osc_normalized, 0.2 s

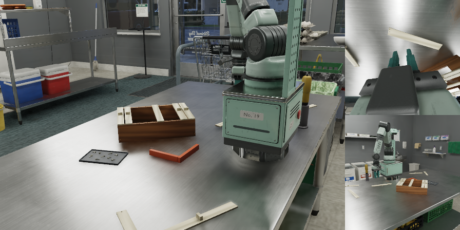R 202 -297 127, 0 0 -100, -21 98 0, 24. Camera -332 1118 513, 51 -80 -31, -85 -53 -3

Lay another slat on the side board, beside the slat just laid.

[-0.194, -0.226, 0.001, 0.004, -0.006, -0.150, 0.49]
